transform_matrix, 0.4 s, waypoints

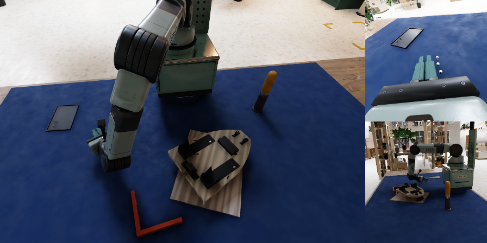R 231 -373 30, -81 -45 -37, -48 88 -2, 6. Camera 740 -129 633, -65 12 -75, 16 99 2
matrix: -0.335 -0.478 -0.812 0.231 -0.160 0.878 -0.451 -0.373 0.929 -0.021 -0.370 0.030; gripper: 0.006

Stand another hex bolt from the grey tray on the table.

matrix: -0.324 -0.470 -0.821 0.232 -0.158 0.882 -0.443 -0.373 0.933 -0.015 -0.360 0.025; gripper: 0.000
